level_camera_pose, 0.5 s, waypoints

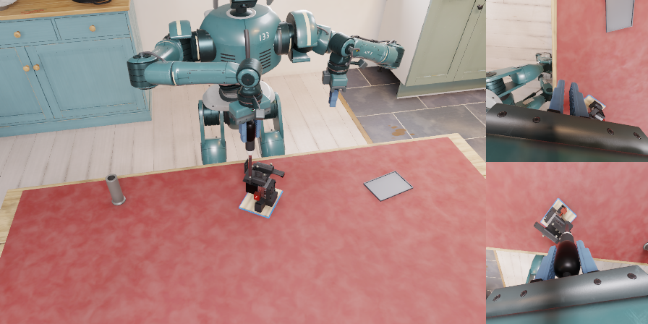R 11 727 908, 0 100 0, -87 0 -50, 34. L 296 756 1123, 0 100 0, 0 0 -100, 11. Base. Camera 1029, -1 68 74, 100 1 0
R503682477500600500413500450034 L574689531500600500500500400011 B500500500

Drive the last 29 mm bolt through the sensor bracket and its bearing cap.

R503683477500600500413500450000
